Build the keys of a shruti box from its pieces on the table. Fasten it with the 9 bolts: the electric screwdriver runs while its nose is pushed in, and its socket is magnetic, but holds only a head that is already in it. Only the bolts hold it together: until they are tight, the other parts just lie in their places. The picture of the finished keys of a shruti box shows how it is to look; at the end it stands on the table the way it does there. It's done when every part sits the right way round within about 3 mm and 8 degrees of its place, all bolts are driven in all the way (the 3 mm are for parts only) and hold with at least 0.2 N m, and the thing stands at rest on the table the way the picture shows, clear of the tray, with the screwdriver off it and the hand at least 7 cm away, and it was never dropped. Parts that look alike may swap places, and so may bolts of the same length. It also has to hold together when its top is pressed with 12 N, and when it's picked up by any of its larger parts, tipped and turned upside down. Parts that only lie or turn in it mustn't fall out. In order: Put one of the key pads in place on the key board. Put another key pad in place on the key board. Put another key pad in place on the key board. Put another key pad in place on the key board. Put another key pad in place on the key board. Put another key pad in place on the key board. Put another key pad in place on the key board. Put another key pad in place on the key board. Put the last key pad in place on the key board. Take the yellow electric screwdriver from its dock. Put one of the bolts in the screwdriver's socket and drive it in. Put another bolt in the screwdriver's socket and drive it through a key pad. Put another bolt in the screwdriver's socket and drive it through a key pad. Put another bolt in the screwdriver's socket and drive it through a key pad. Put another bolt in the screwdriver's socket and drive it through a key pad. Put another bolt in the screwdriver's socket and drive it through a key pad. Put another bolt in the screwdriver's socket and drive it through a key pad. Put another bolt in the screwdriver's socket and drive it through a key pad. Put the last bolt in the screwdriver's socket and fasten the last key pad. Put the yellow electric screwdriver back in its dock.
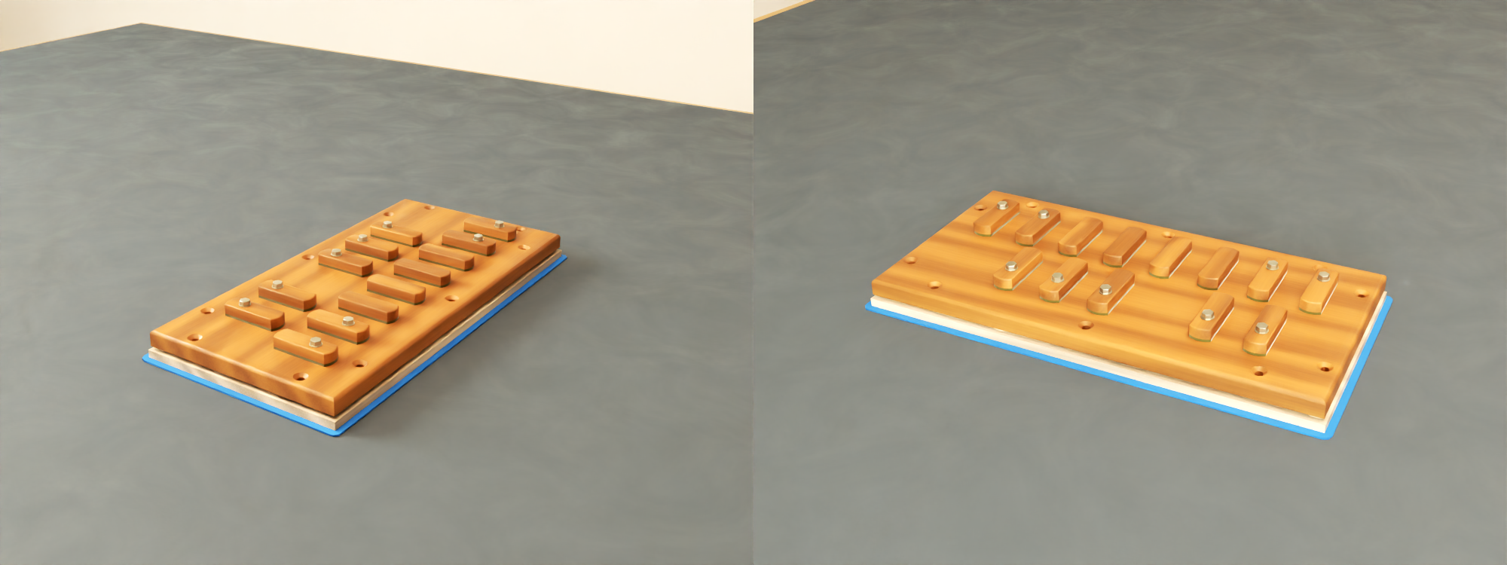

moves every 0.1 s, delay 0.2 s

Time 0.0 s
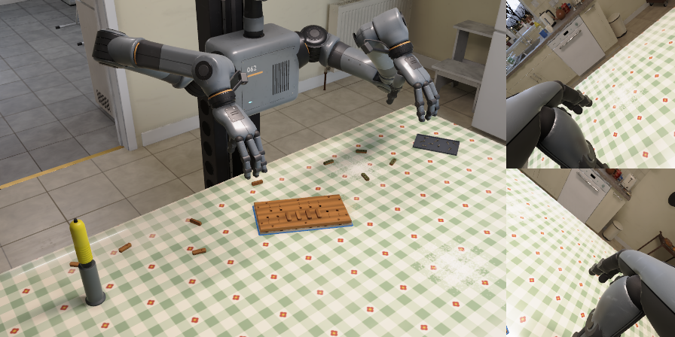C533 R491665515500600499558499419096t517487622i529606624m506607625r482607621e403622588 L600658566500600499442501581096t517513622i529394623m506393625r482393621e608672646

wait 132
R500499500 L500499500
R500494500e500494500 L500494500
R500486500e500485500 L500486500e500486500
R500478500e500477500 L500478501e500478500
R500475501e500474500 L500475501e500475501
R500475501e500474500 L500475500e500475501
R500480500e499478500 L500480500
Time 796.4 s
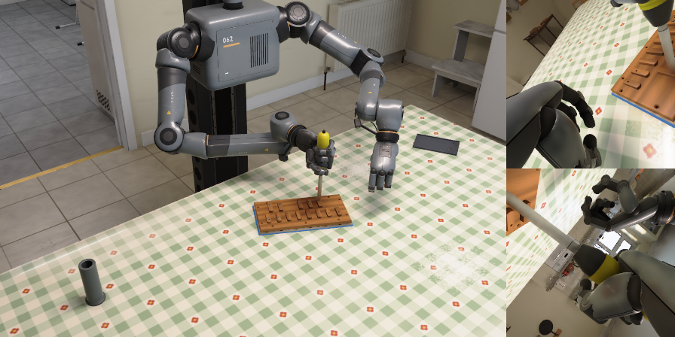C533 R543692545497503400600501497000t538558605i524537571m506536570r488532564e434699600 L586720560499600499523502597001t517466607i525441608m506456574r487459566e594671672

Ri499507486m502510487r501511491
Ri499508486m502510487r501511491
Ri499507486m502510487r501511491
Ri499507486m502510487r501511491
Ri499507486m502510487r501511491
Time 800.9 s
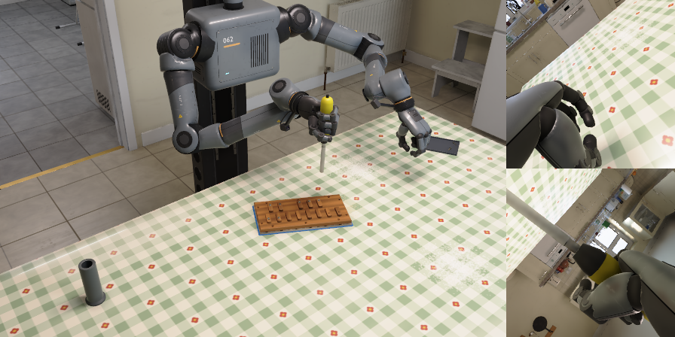C533 R544663546498503400600502498000t538558605i524537571m506536570r488533564e449703607 L622713600500600498429502571002t517467607i525440609m506456574r487459566e601668709

R517479512500497500500i499508486m502510488r501511490e512484482 L536502538501468500500
R518482512501496500500i499508486m502510488r501511490 L535501538501469500500
R518485512501496500500i499508486m502510488r501511491e514489490 L535502539501469500500i500499500
R520487513500496500500i499507486m502510488r501511491e514488491 L536501540501469500500
R521489513500496500500i499507486m502510488r501511491e512485488 L536501540501468500500
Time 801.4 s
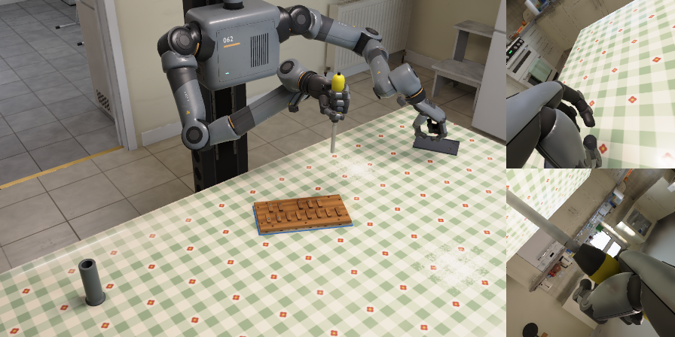C533 R553651551504502400600501504000t538558605i524537571m506536570r488532563e458696601 L640713621501600499402501520003t517467607i525440609m506456574r487459566e600667716

R520489513501496500500i499508486m502510488r501511491e512485488 L535501540501468500500
R519489513501496500500i499508486m502510488r501511491e512486490 L534504539501469500500
R519490513500496500500i499508486m502510488r501511491e511484489 L535510538501471500500
R519490513500496499500i499508486m502510488r501511490e510484490 L531521532500477500500
R519490512501496499500i499508486m502510487r501511490e511485492 L523535524500485500500
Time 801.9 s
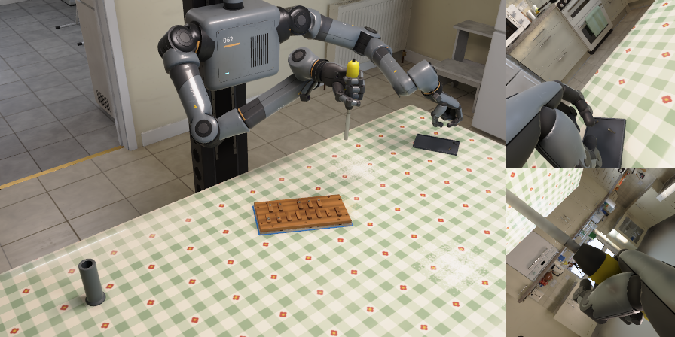C533 R565645558510502401599501510000t538558605i524537571m506536570r488533564e464688595 L658714642501600500407501463003t517467607i525439609m506456574r487459566e600667715

R519491512501496500500i499508486m502510487r501511490e512483491 L514541515501492500500
R519490512500496500500i499508486m502510488r501511491e512483491 L507537508
R514492508500497500500i499508486m502510488r501511491 L503525503
R506496504i499508486m502510488r501511491 L501511502
Ri499508486m502510488r501511491
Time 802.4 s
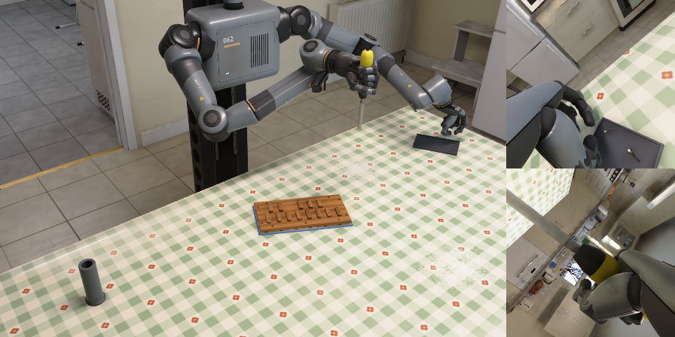C533 R575640565517501401599501517000t538558605i524537571m506536570r488532563e470680591 L667731651500600500416500445003t517467607i525439609m506456574r487459566e598673712

Ri499508486m502510488r501511491
Ri499508486m502510488r501511491
Ri499508486m502510488r501511490
Ri499508486m502510488r501511490
Ri499508486m502510488r501511490 L499499500
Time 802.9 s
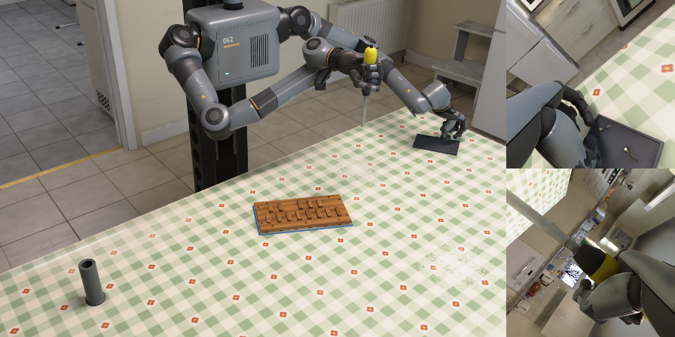C533 R576640565518501402598501518000t538558605i524537571m506536570r488533564e470680591 L668733651501600500416501445003t517467607i525439609m506456574r487459566e598673712

Ri499508486m502510488r501511491
Ri499508486m502510488r501511491
Ri499508486m502510488r501511491
Ri499508486m502510488r501511491
Ri499508486m502510488r501511490
Ri499508486m502510488r501511490
Ri499508486m502510488r501511490
Ri499508486m502510488r501511491
Ri499508486m502510488r501511491
Ri499508486m502510488r501511491
Ri499508486m502510488r501511491
Ri499508486m502510487r501511491
Ri499508486m502510487r501511490
Ri499508486m502510488r501511490
Ri499508486m502510488r501511490
Ri499508486m502510488r501511491
Ri499508486m502510488r501511491
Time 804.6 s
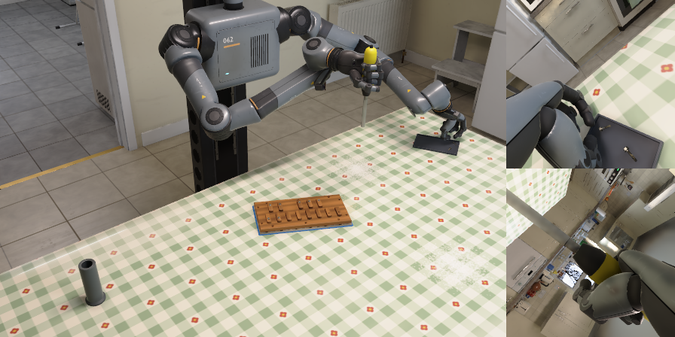C533 R576640565518501402598501518000t538558605i524537571m506536570r488533564e470680591 L668733651501600500416501445003t517467607i525439609m506456574r487459566e598673712

Ri499508486m502510488r501511491
Ri499508486m502510488r501511491
Ri499508486m502510488r501511491
Ri499508486m502510488r501511491
Ri499508486m502510488r501511490
Ri499508486m502510487r501511490 L501500500
Ri499508486m502510487r501511490 L503502499
Ri499508486m502510488r501511491 L504503499
Ri499508486m502510488r501511491 L504502500500501500500
Ri499508486m502510488r501511491 L504502500
Ri499508486m502510488r501511491 L503503500
Ri499508486m502510488r501511491 L502504499500500499500
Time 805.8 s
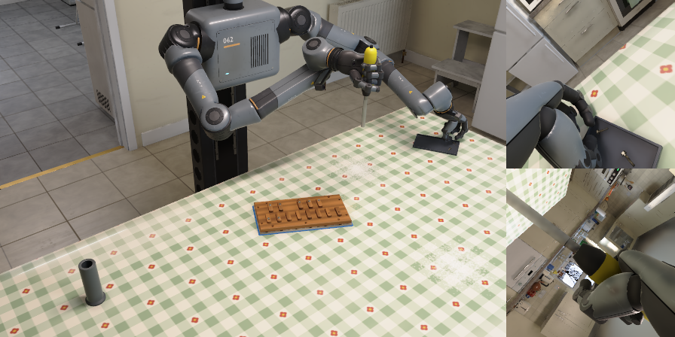C533 R576640565518501402598501518000t538558605i524537571m506536570r488533564e470680591 L669734650501600500416501446003t517467607i525439609m506456574r487459566e598674711

Ri499508486m502510488r501511491 L500505499
Ri499508486m502510488r501511490 L499505499
Ri499508486m502510488r501511490 L499505500
Ri499508486m502510488r501511490 L500505500
Ri499508486m502510488r501511491 L500499500
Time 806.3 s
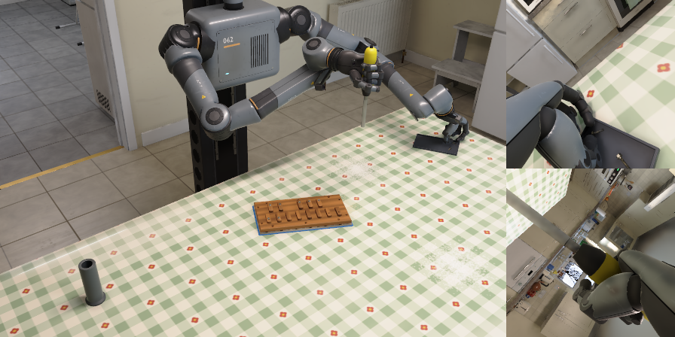C533 R576640565518501402598501518000t538558605i524537571m506536570r488533564e470680591 L670737650501600500416501446003t517467607i525440608m506456574r487459566e598675710

Ri499508486m502510488r501511491
Ri499508486m502510488r501511491 Li500500501
Ri499508486m502510488r501511491
Ri499508486m502510488r501511490 Li500499501
Ri499508486m502510488r501511490
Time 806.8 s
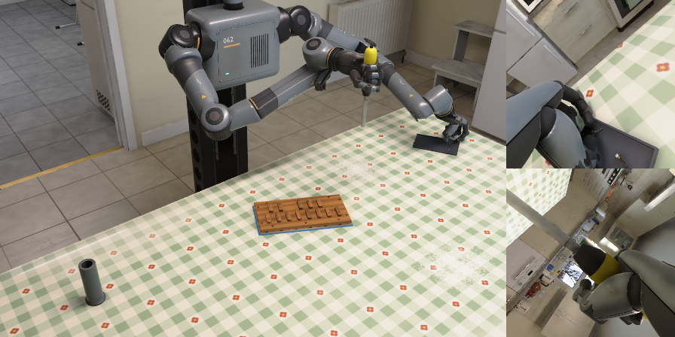C533 R576640565518501402598501518000t538558605i524537571m506536570r488533564e470680591 L670736650501600500416501446003t517468607i525440609m506456574r487459566e598675710

Ri499508486m502510488r501511490
Ri499508486m502510488r501511491 L499500500
Ri499508486m502510488r501511491 L498499499500493500500
Ri499508486m502510488r501511491 L496499498500485500500
Ri499508486m502510488r501511491 L495500497500481500500
Ri499508486m502510487r501511491 L495500497500480500500
Ri499508486m502510487r501511490 L495500496500481500500
